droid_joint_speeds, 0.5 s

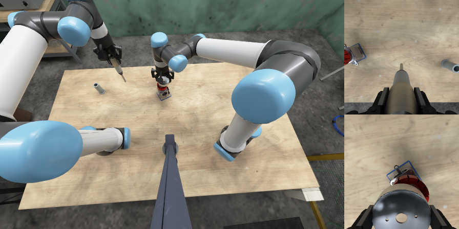R joints 37 13 102 115 91 46, 422 18 169, 0 -1 -100, 16 99 -1, 74. L joints 2 -15 105 90 90 2, 437 272 332, 0 0 -100, 0 100 0, 37. Camera -103 -4 839, 38 -2 -92, -6 -100 0

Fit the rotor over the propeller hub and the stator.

[0.04, 0.04, -0.01, 0.03, -0.01, 0.03, 0.25, 0.00, 0.00, 0.00, 0.00, 0.00, 0.00, 0.67]
